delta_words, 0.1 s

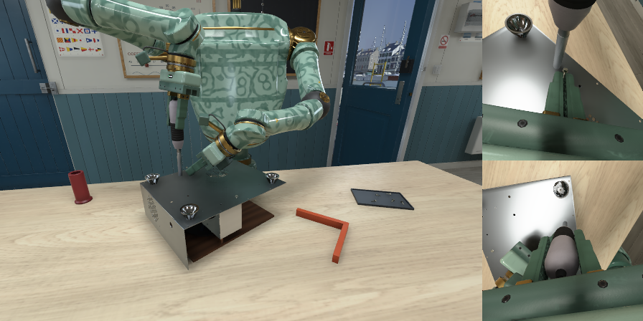R -166 107 563, -18 98 -9, -70 -7 71, 31. L -139 241 572, -76 61 20, 27 2 96, 2. Base. Camera 364, 0 35 94, 100 1 0

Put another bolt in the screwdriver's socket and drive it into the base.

R right 6 down 3 near 8 tipaway 2 tipleft 2 close 10 L down 18 away 3 tipright 2 close 2 B500500500
